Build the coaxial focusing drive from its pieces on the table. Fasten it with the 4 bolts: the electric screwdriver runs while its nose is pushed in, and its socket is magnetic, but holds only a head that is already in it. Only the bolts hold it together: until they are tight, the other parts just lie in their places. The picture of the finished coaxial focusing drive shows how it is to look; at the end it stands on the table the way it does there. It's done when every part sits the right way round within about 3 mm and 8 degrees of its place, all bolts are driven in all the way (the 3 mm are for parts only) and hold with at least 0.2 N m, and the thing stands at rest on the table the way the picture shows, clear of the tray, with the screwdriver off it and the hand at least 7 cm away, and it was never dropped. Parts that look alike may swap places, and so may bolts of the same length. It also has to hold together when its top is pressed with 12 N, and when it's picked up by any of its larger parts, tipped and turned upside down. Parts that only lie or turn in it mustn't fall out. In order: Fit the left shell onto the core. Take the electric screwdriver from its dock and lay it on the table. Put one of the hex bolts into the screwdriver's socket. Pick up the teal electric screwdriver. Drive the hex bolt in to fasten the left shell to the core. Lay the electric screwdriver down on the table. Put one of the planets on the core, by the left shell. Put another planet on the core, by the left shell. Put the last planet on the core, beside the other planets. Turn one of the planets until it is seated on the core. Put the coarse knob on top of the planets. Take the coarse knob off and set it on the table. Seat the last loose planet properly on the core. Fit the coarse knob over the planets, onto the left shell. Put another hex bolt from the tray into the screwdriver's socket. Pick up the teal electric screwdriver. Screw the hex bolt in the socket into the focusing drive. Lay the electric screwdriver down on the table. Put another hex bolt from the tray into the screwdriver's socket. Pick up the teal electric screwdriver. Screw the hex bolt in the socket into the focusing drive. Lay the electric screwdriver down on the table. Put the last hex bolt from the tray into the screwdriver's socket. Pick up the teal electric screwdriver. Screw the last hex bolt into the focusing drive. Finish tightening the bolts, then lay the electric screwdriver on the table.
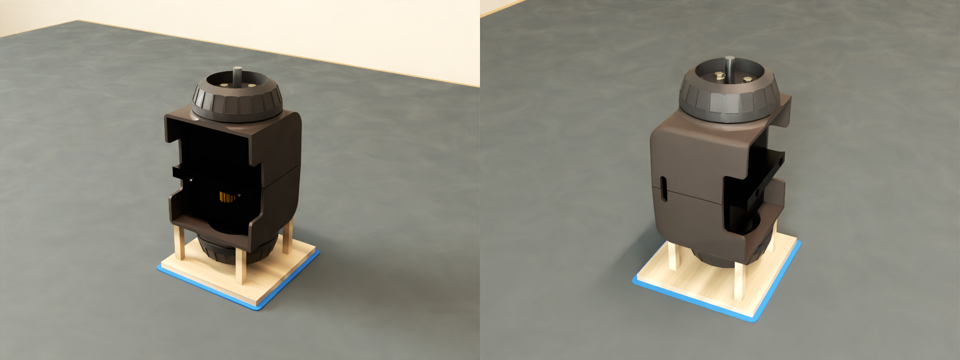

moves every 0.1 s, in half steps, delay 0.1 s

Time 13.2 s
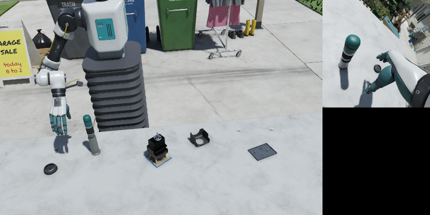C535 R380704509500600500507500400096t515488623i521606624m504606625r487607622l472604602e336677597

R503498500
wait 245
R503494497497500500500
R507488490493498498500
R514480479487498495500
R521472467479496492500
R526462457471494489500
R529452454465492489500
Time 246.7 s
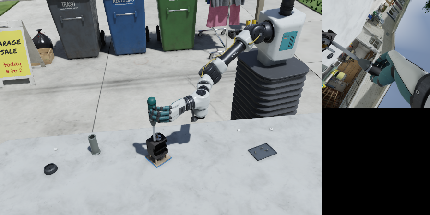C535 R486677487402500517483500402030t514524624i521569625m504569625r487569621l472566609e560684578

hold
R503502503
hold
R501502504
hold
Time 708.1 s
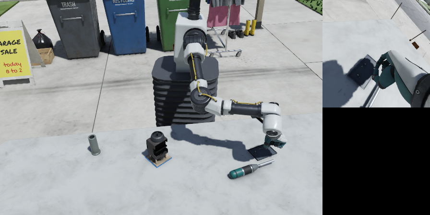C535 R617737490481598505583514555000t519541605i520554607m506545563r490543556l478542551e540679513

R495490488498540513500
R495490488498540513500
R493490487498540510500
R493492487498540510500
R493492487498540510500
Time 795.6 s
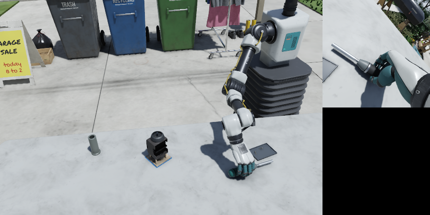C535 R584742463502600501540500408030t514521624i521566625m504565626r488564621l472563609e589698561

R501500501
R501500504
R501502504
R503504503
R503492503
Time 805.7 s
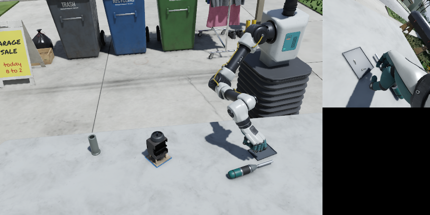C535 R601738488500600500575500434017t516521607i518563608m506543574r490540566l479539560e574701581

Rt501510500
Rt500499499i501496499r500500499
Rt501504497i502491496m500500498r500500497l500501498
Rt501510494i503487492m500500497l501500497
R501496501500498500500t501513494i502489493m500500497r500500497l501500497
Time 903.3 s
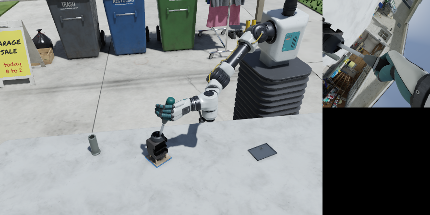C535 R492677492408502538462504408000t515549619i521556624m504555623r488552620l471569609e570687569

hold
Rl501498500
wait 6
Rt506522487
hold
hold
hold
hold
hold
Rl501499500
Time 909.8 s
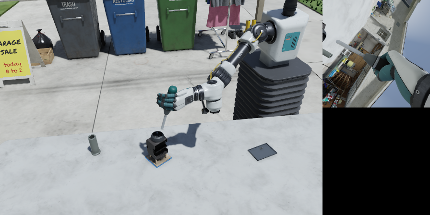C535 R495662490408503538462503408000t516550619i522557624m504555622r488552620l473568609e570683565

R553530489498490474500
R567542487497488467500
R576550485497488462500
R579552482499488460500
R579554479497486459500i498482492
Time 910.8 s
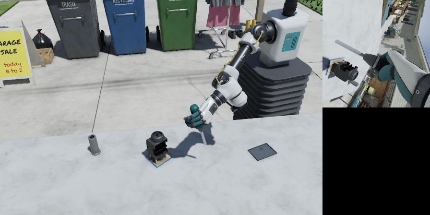C535 R526688481417552520486515402000t517550619i524556624m504554622r488552620l474568609e577691565

R576554482499486457500
R577556481497486459500
R577556481497486459500i496482492
R574556480497486459500t504522487
R574554480497486459500l501500500
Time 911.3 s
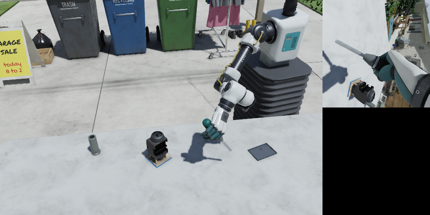C535 R544703475436576511503516401000t517550619i523556624m504554622r488552620l474568609e579694565

R574556480497486459500i498482492
R574556480499484457500
R574556480499484457500t506522487l500501500
R574556480497486459500i501482493
R574556480496486460500
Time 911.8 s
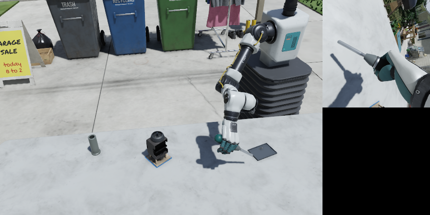C535 R563719470464593504520512403000t515551619i518558624m504554622r488552620l473569609e582696566

R572556480496486460500
R564552481499488463500i502481492
R554548485498490469500
R540540490498492477500l499500500
R524532497
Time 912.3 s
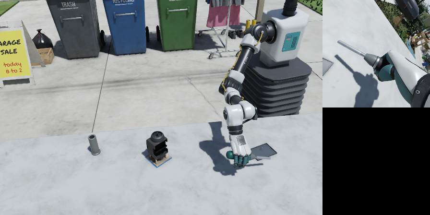C535 R578732465492600501531504405000t515551619i518558624m504554622r488552620l473570609e586698564

R513524499499498493500
R507522502t506522487l501499500
R503524503
R503522503
R503518503l500499500
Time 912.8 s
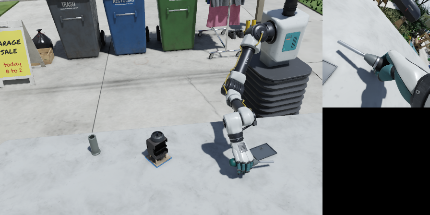C535 R583742463500600500534500406000t515551619i518558624m504554622r488552620l472569609e588700564

Rl499499500
R503498503
hold
Rl500499500
hold
Ri502480492
hold
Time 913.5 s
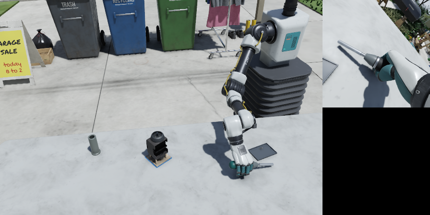C535 R583745463500600500534500406000t515551619i518558624m504554622r488552620l471568609e589700564

R500496503t503516492i499486495
Rt499505498i494497499m500501500
Rt498499500i493504500r500501500l499501500
Rt499498500i497504500m500503501r500503500l499503500
Rm500502501r500503500
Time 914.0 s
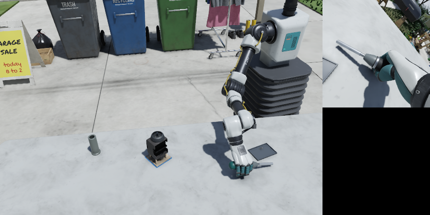C535 R583746464500600500534500406000t515549620i520559625m504554622r488552620l471568609e589700564

Ri499501500m500501500l500502500
Rt500499499i499502500m500502500r500503500l500503500
hold
hold
hold
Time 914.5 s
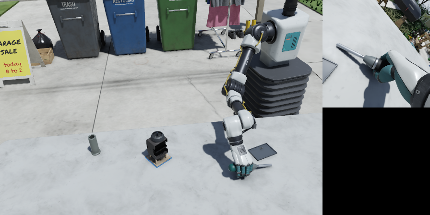C535 R583746464500600500534500406002t515544620i518564625m504558623r488556620l471573609e589700564

Rt500494501i501502500m500503501r500507501l501502500
Rt500488503i502503500m500505502r500508501l501501500
Rt500485504i502503500m500505502l501498500
Rt500487503i502502500m500504501r500503501
Rt500488502i502503500m500505501r500504500
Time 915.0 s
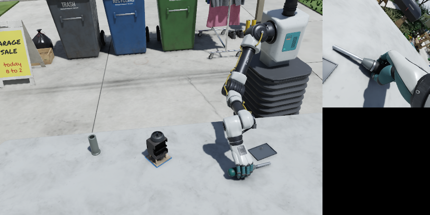C535 R583746463500600500534500406019t515532623i519568625m504563625r488565621l472574609e589700564

Ri501500500l500497500
Rt500495500i501500500m500505500r500504500l501500500
Rm500503500
Rt500501499i500502500r500503500l500503500
Rt500504500r500501500
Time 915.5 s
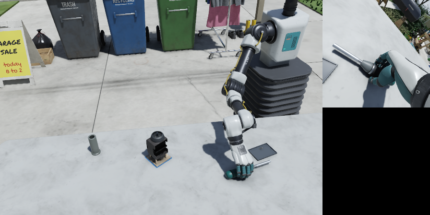C535 R583745463500600500534500406036t515518625i521569625m504570626r488570622l473571609e589700564

R503496503t500502500i499503500m500502500r500502500l500503500
Rr500502500
Rt500498500i500503500m500504500r500503500l500504500
hold
hold
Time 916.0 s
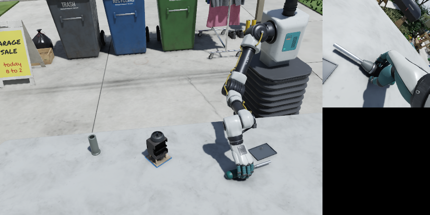C535 R583745463500600500534500406039t515520625i521573625m504574626r488574622l473576609e589700564

Ri500501500r500501500
Rt500498500i500502500m500502500r500502500l500502500
Ri500502500r500502500
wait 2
Rt500497500i500502500m500502500r500502500l500502500
hold
Rr500502500
Ri500501500
Rt501498499i500502500m500502499r500502500l500502500
Ri500502500r500502500
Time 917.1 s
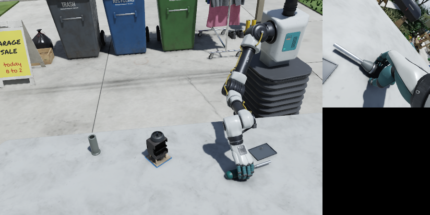C535 R583745464500600500534500406048t514515625i521578625m504579626r488579622l473581609e589700564

Rt500498500
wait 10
R501490501t500497500i500504500m500503500r500503500l500503500
R500478503
R500460503t500498500
R500444503r500501500
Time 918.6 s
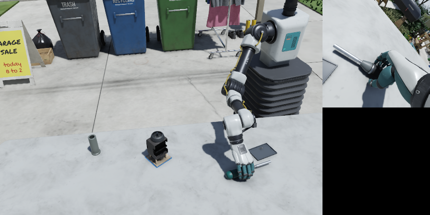C535 R583743463500600500534500406058t515511624i521583625m503583625r488583622l473586609e589700564

R501440501
R501448501
R503464503
R503480503
hold
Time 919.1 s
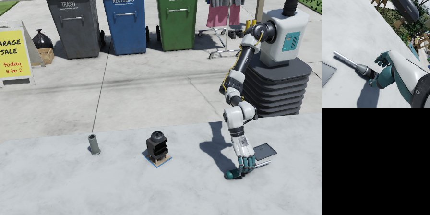C535 R583733464500600500534500406058t515510624i521584625m503583625r488583622l473586609e586698563

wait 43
Rt500499500i499502500m501498500
Rt500493501i498508501m501485494r500491498l500497500
Rt500485501i496513501m501468477r501472486l503477498
Rt500481499i495517499m501466460r502459462l506457481
Rt500485497i496513497m502478460r502470454l506460460
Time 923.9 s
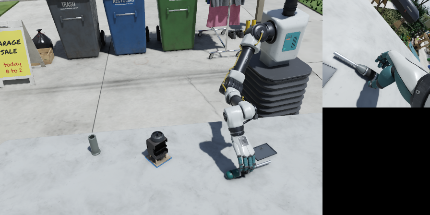C535 R583732464500600500534500406062t515502626i519592626m504565616r488571618l474578610e586698563

Rm501492478r501486466l502479456
Rl501497471
Rm500500495r500500496l500501489
Rr501500498l500501497
Rr501500498l500500499
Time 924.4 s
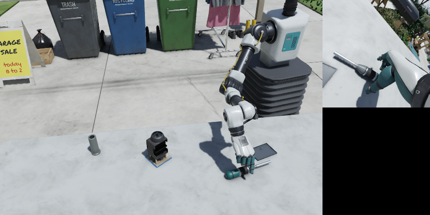C535 R583732464500600500534500406070t515488623i515601625m506543578r490539571l479539561e586698563

Rr500500498
Rr500501496
hold
Rr500500498
Rt501504501i500499500
R504496507500504500500t501516501i500489500
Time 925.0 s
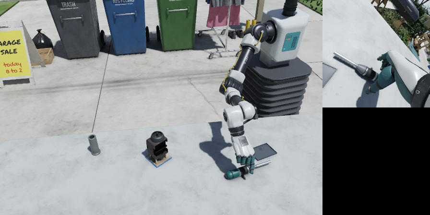C535 R583732464500600500534500406070t515488623i515601625m506544574r490540566l479539560e586698563

R509498516500508500500t500517498
R517498528500518500500t500514494i500493498
R524500541500528500500t500512488i500492488
R529500549500536500500t501511485i501489482
R535502555500538500500t501512489i501490485
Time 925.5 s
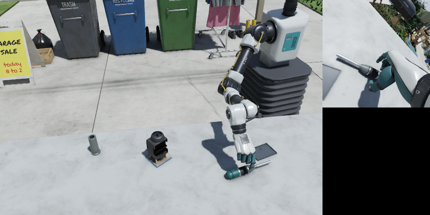C535 R586733468500600500524500403041t515509618i515586623m506544574r490540566l479539560e585701569

R536502557501540501500t501512494i501491493
R537502558501540501500t501510498i501490499
R536502557500540500500t501510499i501488500
R536502557500542500500i502488500
R536502557500542500500i501495500
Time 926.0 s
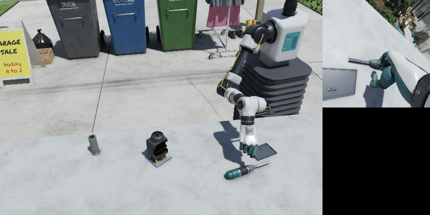C535 R594734481500600500491500400015t517526606i517569608m506544574r490540566l479539560e587711581

R536500557501542501500t500504500i500496499
R536502557501540501500t499497499i500496498l500500499
R536502557503540500500t500503497i502489495m500500497r500500497l500500497
R535504555501540499500t501511494i503485492l501500497
R536504554500540500500t502513495m500500497r500500497l501501497
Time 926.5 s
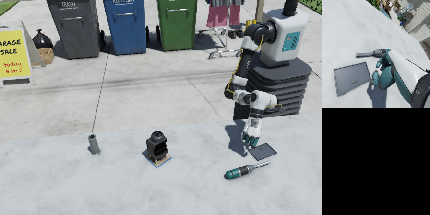C535 R602735494500600500458500409006t517530605i519558606m506544573r490540565l478539559e600720589

R531504548501534501500t500495503i498508505m501500500r500500499l501500500
R527504538501526501500t500496503m500500502r500500502l500500502
R516510523503518500500t499496504l500499502
R511518515m500500502r500500502l500500502
R504514507501504501500t500500501i500501500m500500502r500500502
